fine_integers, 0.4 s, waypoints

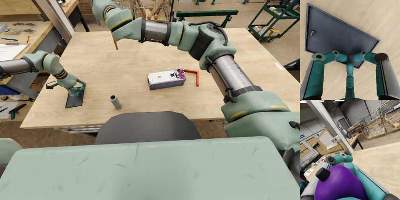R 656 189 394, 86 51 -1, 22 -40 -89, 10, tips 0 -1 137, -14 -8 56, 18 -12 84. L 486 445 9, 0 0 -100, 45 89 0, 17, tips 0 16 133, 14 -9 133, -15 -8 133. Base. Camera 93 0 558, 49 -3 -87, -5 -100 0
65566,18925,39359,-16449,4782,-11613,955,0,-71,13705,-1364,-814,5643,1811,-1200,8439,48639,44505,882,-7234,-30564,22,1726,0,1632,13291,1428,-869,13282,-1462,-838,13306,0,0,0

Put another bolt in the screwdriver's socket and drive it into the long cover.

65576,18920,39413,-16522,4798,-11590,0,0,118,13607,1137,1185,1943,-2262,203,2112,48625,44486,187,-7548,-30483,29,1625,0,1568,13291,1270,-770,13285,-1333,-766,13309,9,-13,-3
